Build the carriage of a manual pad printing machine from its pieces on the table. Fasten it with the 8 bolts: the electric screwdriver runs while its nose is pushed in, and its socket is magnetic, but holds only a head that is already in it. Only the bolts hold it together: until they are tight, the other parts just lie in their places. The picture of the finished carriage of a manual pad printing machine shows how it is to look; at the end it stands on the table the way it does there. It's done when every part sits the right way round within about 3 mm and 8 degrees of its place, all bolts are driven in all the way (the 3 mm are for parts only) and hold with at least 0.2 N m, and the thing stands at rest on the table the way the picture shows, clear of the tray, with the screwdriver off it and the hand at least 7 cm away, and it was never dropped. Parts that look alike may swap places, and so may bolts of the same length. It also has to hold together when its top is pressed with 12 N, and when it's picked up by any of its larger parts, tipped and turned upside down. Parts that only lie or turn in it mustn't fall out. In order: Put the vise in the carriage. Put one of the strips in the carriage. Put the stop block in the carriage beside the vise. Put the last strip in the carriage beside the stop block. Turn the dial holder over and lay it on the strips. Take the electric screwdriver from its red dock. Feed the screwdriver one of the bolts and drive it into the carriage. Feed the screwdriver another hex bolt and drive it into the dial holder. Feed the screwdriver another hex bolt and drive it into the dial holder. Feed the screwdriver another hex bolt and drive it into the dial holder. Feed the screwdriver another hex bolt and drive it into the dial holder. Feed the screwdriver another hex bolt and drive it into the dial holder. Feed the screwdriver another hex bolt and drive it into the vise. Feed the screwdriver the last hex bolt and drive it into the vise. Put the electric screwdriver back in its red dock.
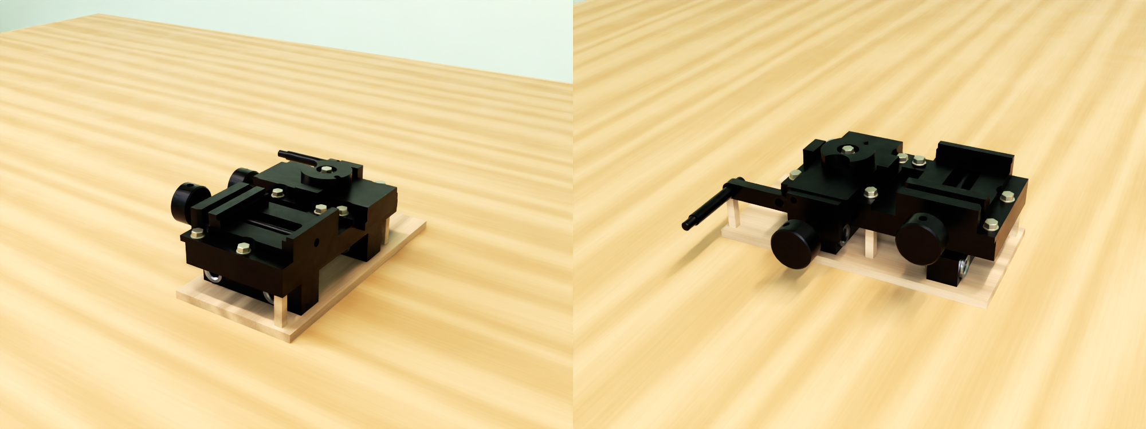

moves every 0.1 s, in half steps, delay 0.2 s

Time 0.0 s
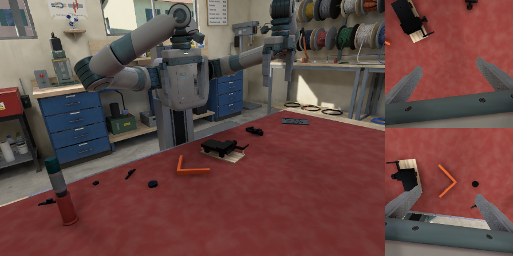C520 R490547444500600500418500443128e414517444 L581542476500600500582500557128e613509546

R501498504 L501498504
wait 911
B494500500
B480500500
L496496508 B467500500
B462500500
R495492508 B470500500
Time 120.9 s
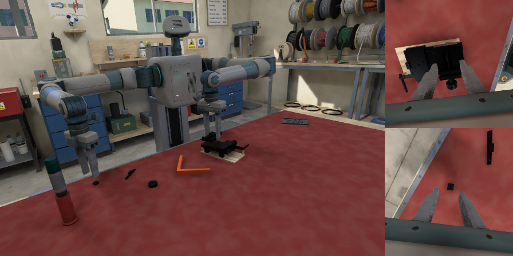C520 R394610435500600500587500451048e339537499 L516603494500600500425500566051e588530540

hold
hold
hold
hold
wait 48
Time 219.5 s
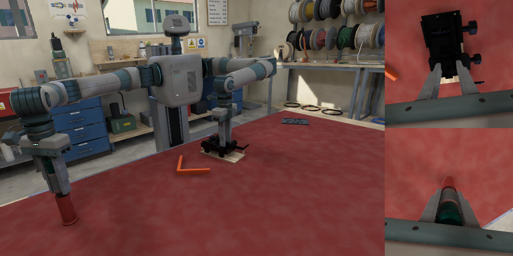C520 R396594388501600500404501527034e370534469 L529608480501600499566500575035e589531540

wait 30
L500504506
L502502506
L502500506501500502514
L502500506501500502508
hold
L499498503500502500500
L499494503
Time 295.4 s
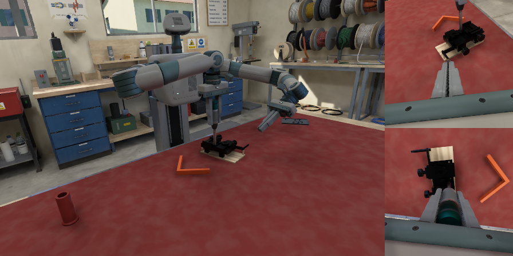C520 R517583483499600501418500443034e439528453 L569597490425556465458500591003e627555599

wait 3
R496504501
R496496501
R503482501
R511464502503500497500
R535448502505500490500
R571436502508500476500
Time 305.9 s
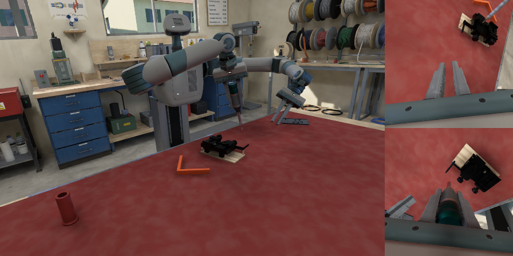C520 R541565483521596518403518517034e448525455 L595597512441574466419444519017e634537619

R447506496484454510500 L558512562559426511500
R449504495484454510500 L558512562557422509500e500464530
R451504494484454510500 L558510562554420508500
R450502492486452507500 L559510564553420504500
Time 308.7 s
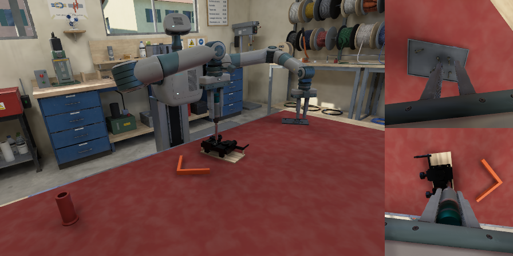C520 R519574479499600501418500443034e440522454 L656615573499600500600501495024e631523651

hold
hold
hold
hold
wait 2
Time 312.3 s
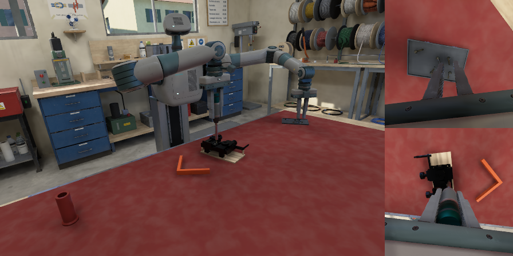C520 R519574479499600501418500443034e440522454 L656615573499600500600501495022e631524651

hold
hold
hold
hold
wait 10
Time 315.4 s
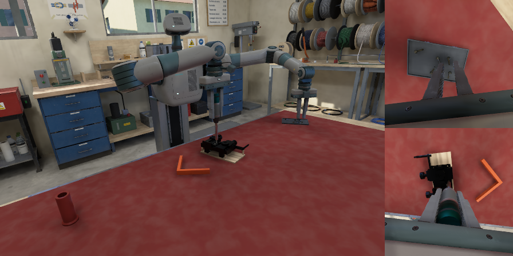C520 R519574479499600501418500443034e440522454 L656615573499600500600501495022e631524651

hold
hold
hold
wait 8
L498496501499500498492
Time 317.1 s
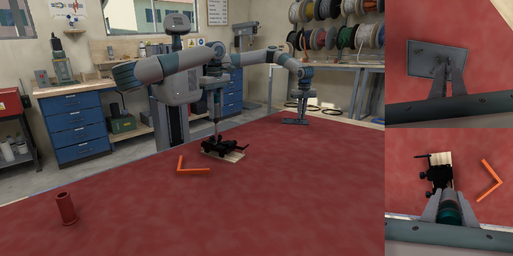C520 R519575479499600501418500443034e440523454 L656616573500600500600500493010e631524651

R498514501 L498518501
R499508498 L498510501
R501502496 L498504501500500500490
R501500497
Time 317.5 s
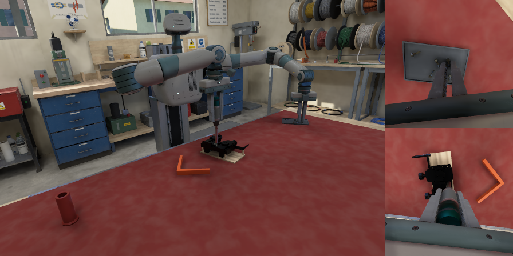C520 R519578479499600501418500443034e439525453 L656620572500600501599500490010e632525649

R501498504
R498498507
R495496508
R491496505
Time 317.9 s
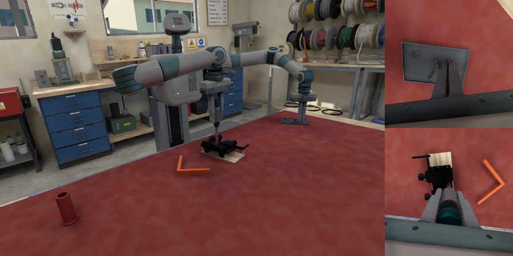C520 R519579479499600501418500443034e440525453 L656620572500600501599500490003e632525649

R489496500
R490496495
R494496494
R500498494
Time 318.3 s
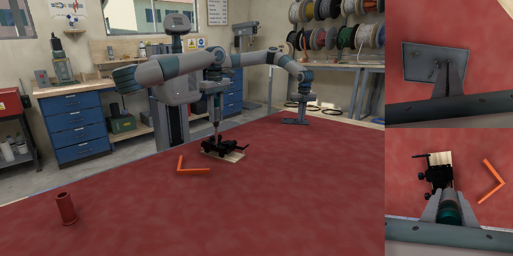C520 R519579479499600500418500443034e439525453 L656620572500600501599500490003e632525649

R504500499
R503502503
R500504506
hold
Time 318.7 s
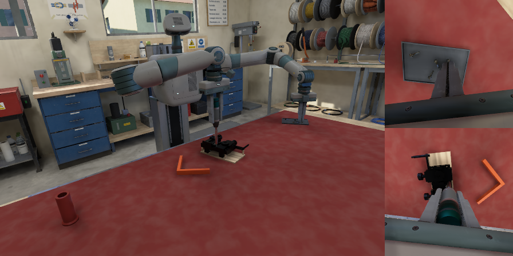C520 R519579478499600501418500443034e439526453 L656620572500600501599500490003e632525649

R494502502
hold
hold
R498498501
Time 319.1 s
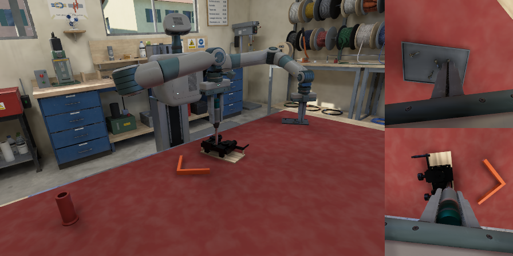C520 R519580479499600500418500443034e439526453 L656620572500600501599500490003e632525649

hold
hold
hold
hold
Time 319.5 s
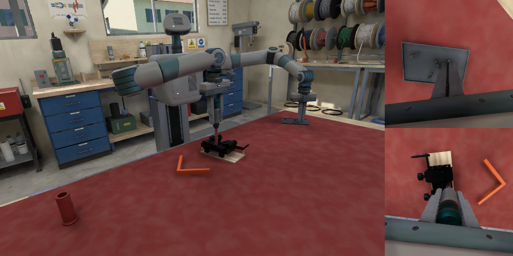C520 R519580479499600501418500443034e439526453 L656620572500600501599500490003e632525649

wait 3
L496496501
R498502501 L496484499500502500500
R498506501 L492472495498508501500
R498510501 L477462478492530503500
R496510501 L459462462487554505500
R496512501 L444470446482574509500
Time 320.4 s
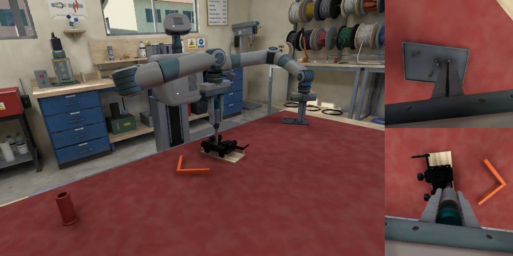C520 R519581479499600501418500443034e439527453 L656620572500600500599500489003e631525650

L437478438480586509500
R497508499 L431484433478592510500
L431484431476594511500e507500466
L429484432476594509500
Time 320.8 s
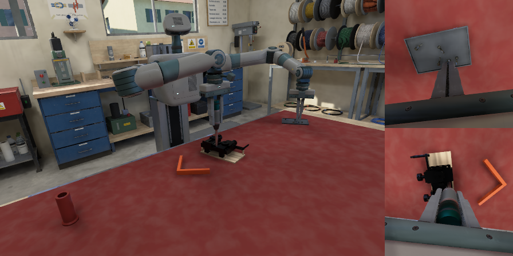C520 R519582479499600500418500443034e439527453 L649614566496600494591502460003e632525649

L429484432473594508500
R496508501 L427484433472592506500
L428484435470592505500
R498508501 L427482433467592503500
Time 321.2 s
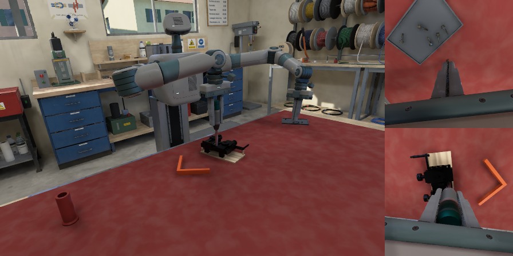C520 R519582479499600501418500443034e439527453 L637612553483598486551497414003e633525644

L429482432465592502500e505508456
L429484434462590501500
L430484436458588500500
R496508501 L430484436455586499500
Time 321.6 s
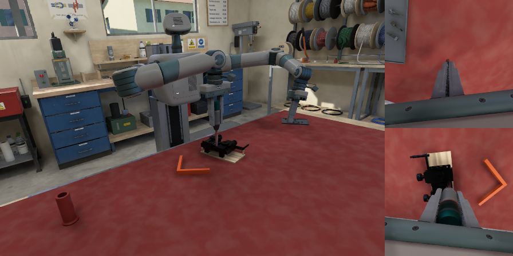C520 R519582479499600500418499443034e439527453 L625609542472594481501481402003e633527637

L429484434453586498500
L429482434450584497500
L429484432447582496500
R498508501 L429484434445580494500e500528453
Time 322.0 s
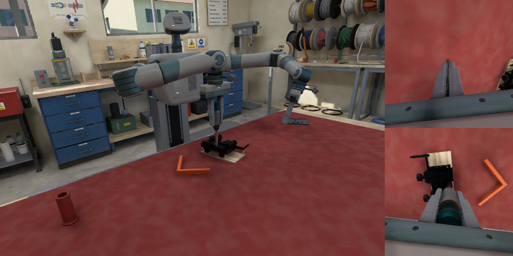C520 R519583479499600500418500443034e439527453 L613607531461589476455458421003e634530631

L429484434442580491500
L429482434441578489500
L429482434439576490500
R496508501 L430482436436574489500
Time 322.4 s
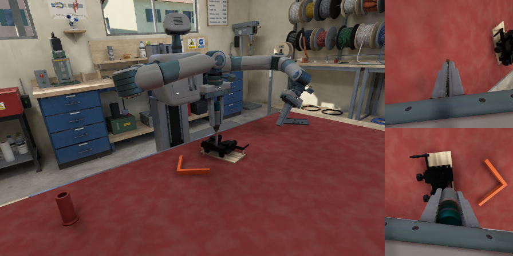C520 R519583479499600500418499443034e439528453 L602605520450582471425443466003e634534624

L430482436434572488500
L430482436431568486500
L430480436429566487500
L428482437430566489500
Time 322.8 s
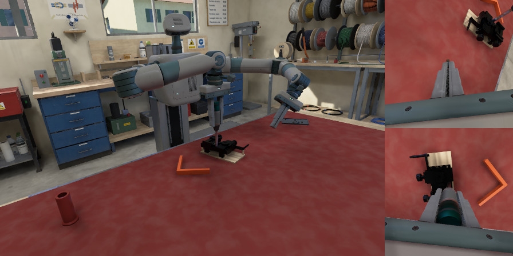C520 R519583479499600500418500443034e439528453 L590602509441574467419445522003e633541616

R498508501 L431482438430564489500
L432484442432562488500e480552437
Re500500500 L441484447436556489500
L452488460450542492500
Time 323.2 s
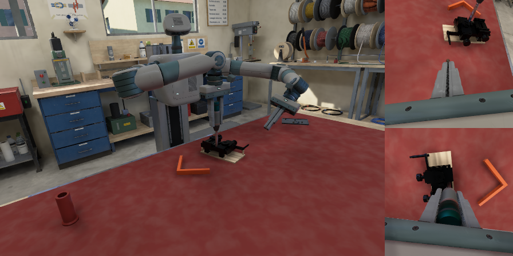C520 R519583479499600500418500443034e439528453 L579599499432564464434469569003e631550608

L469490473466528495500
L482494485482516498500
R498506501 L492496495
L496498499497502499500
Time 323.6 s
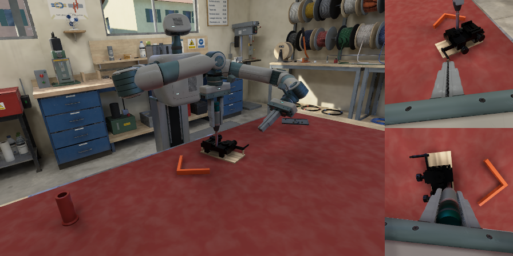C520 R519584479499600501418500443034e439527453 L570597491425556465456497589003e628556600

hold
hold
hold
hold
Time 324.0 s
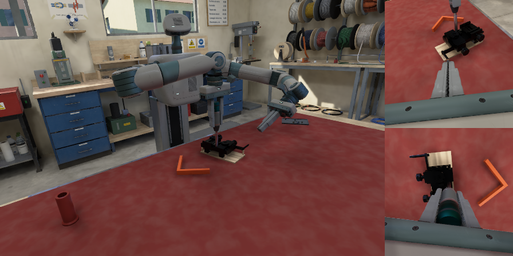C520 R519584479499600501418500443034e439527453 L569597490424555465458500591003e627557599

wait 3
R498500501
R498492501
R501476502
R505458502501500497500
R527440503503500490500
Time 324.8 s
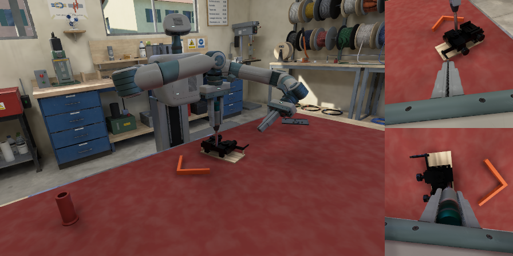C520 R519583479499600501418500443034e439527453 L569597490424555465458500591003e627557599

R560434508508500480500
R593440509513500472500
R617442511517500464500
R625444510518500462500
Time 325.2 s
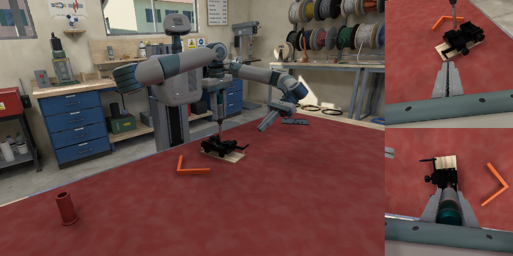C520 R525575479506600503418507443034e441524454 L569597490424556465458500591003e627557599

R625442510517500460500
R614452510516500462500
R598472512512500468500
R574494510509500478500e527522505
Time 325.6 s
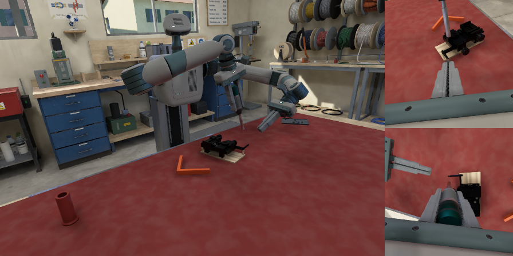C520 R546566481526596514422529445034e447525455 L569597490424555465458500591003e627557599

R546510509
R522512507
hold
R501500504
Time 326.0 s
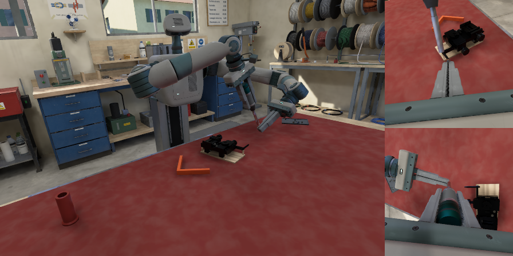C520 R558565482537591518426541447034e453528455 L569597490424555465458500591003e627557599

hold
R498498501
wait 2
R496496501
hold
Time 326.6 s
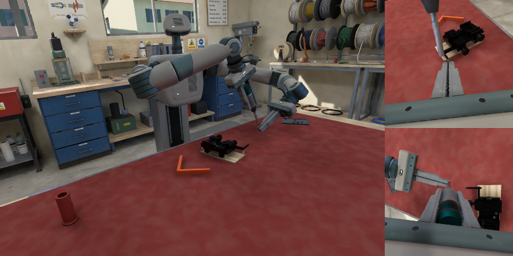C520 R558566482537591518426541447034e453529456 L569597490424555465458500591003e627557599

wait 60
R495498504
R495502508
R492508513
R493514517
